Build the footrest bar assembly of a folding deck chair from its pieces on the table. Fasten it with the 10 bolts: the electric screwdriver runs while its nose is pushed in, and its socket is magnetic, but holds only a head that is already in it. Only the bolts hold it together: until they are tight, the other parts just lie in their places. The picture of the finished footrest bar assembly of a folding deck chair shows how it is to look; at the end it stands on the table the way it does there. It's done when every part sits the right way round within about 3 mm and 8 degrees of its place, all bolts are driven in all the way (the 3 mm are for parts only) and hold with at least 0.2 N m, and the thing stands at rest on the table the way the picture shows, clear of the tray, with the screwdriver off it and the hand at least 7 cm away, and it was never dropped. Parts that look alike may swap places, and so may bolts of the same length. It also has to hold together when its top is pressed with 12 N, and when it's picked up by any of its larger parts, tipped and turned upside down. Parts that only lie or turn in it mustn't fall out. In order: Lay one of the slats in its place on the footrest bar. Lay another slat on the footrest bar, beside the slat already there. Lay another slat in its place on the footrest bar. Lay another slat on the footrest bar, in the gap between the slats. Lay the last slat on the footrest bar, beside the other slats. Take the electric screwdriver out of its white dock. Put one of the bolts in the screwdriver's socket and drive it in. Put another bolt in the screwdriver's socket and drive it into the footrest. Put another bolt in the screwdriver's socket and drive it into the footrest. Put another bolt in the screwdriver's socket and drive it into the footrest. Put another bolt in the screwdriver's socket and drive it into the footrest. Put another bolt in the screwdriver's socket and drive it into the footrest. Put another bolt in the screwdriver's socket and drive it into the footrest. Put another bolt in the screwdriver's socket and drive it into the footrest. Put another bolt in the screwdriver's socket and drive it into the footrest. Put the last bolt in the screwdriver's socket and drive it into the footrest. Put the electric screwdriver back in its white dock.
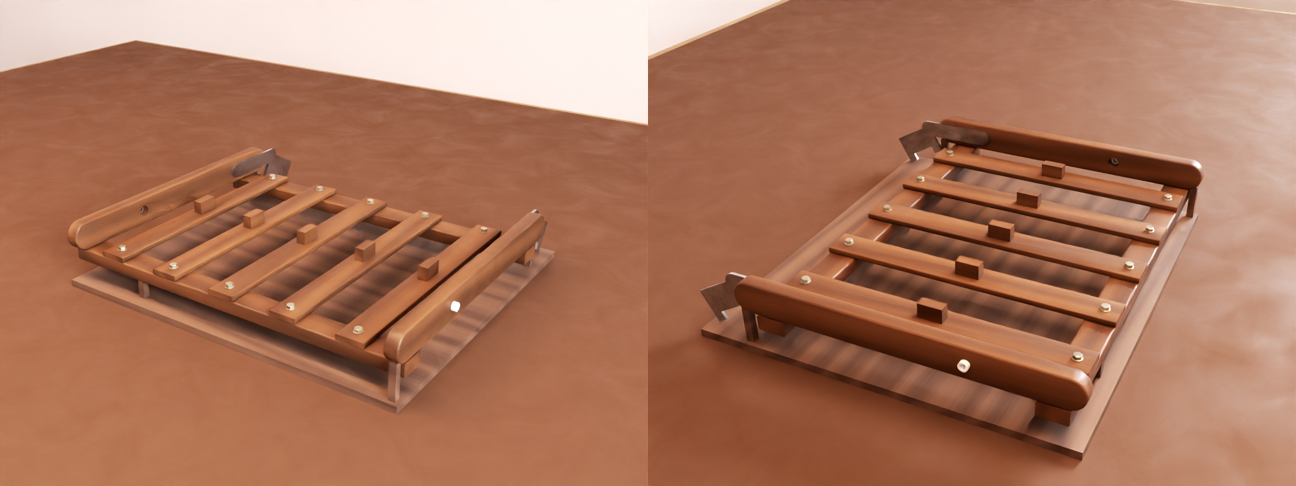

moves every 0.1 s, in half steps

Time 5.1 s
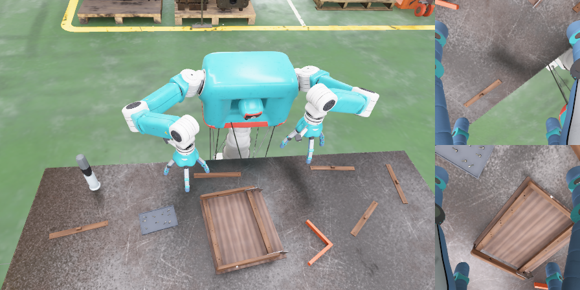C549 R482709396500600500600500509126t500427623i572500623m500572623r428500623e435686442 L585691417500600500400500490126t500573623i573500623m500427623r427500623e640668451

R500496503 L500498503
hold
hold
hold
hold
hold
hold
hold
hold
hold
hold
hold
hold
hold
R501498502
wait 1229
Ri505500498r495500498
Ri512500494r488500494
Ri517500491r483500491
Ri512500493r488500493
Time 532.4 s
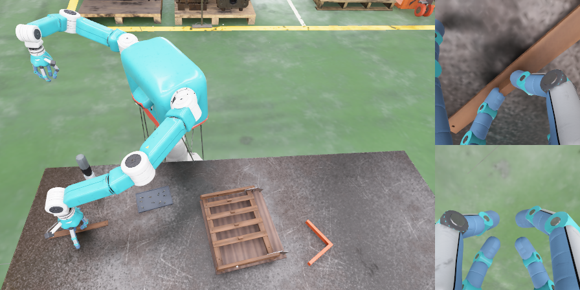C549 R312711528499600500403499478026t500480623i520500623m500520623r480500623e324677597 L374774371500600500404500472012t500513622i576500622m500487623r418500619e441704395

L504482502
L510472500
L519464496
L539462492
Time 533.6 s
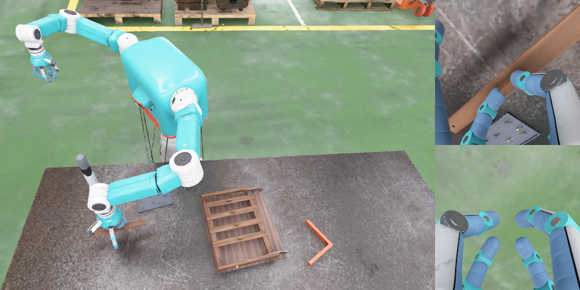C549 R312711528499600500403499478026t500480623i520500623m500520623r480500623e324677597 L418757365500600499404499473012t500513622i575500622m500487623r417500619e484688386

L601480483
L601484483
L601488483
L599486482
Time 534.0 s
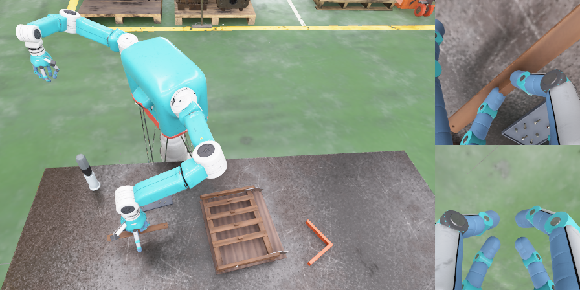C549 R312711528499600500403499478026t500480623i520500623m500520623r480500623e324677597 L440754361499600499404499474012t500513622i575500622m500487623r417500619e502682390

L601484483
L600488486
L600490486500502500500
L600492489
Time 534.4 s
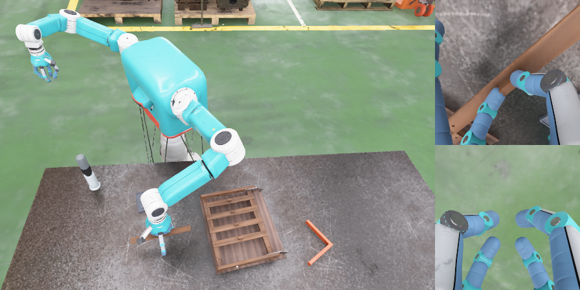C549 R312711528499600500403499478026t500480623i520500623m500520623r480500623e324677597 L462752358499600499403499474012t500513622i575500622m500487623r417500619e517675398

L601494490
L598496490
L597496486
L598496487e533484533
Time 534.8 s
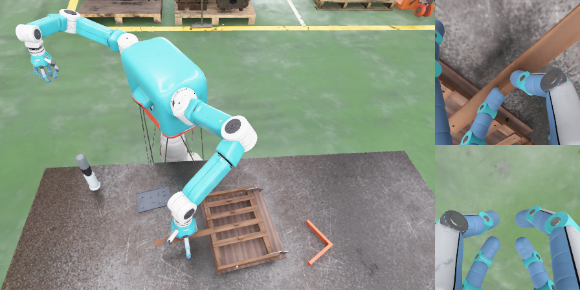C549 R312711528499600500403499478026t500480623i520500623m500520623r480500623e324677597 L484752356500600499403499474012t500513622i575500622m500487623r417500619e525669407

L601498488500502500500
L599500484
L599502482499500498500
L601506480
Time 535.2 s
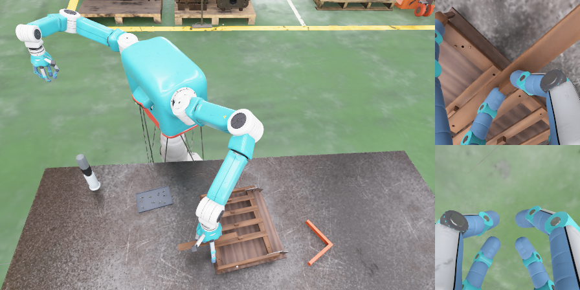C549 R312711528499600500403499478026t500480623i520500623m500520623r480500623e324676597 L506753352500600498403499475012t500513622i575500622m500487623r417500619e531667413

L602508482
L606506487500502500500
L605504490
L591510490
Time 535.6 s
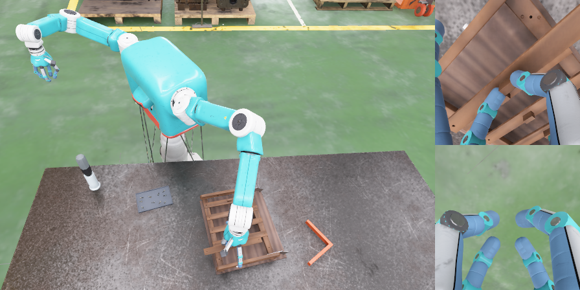C549 R312711528499600500403499478026t500480623i520500623m500520623r480500623e324676597 L529755350500600499403499476012t500513622i575500622m500487623r417500619e532667414

L571518489
L546522490
L529524492
L513522498
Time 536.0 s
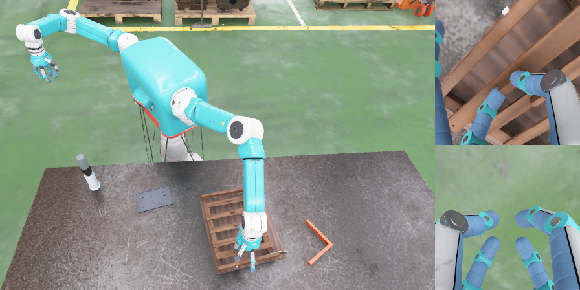C549 R312711528499600500403499478026t500480623i520500623m500520623r480500623e324676597 L538761348500600499403499476012t500513622i575500622m500487623r417500619e531670411

L503520500
L498514501
L498508501
hold
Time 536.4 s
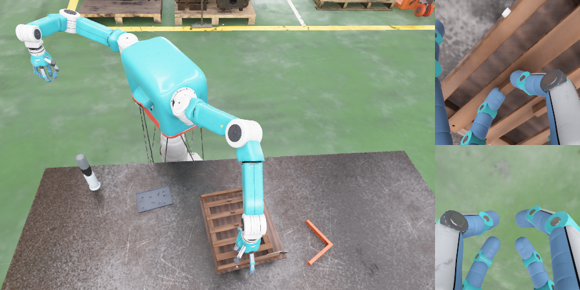C549 R312711528499600500403499478026t500480623i520500623m500520623r480500623e324676597 L538764348500600499403500476012t500513622i575500622m500487623r417500619e530671409

hold
L500496500
hold
hold
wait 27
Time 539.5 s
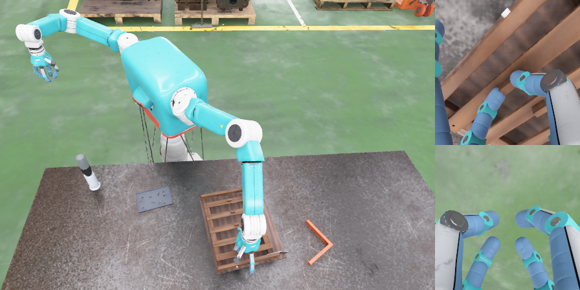C549 R312711528499600500403499478026t500480623i520500623m500520623r480500623e324676597 L538764348500600499403500476012t500513622i575500622m500487623r417500619e529671409

hold
hold
hold
hold
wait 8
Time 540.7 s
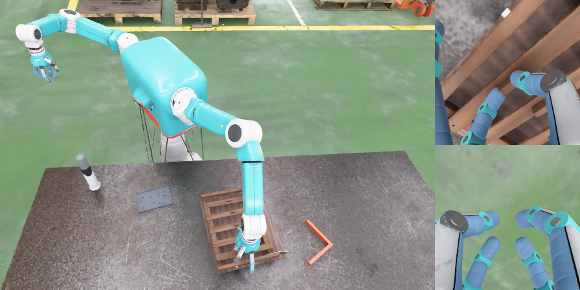C549 R312711528499600500403499478026t500480623i520500623m500520623r480500623e324676597 L538764348500600499403500476012t500513622i575500622m500487623r417500619e529671409

hold
hold
hold
hold
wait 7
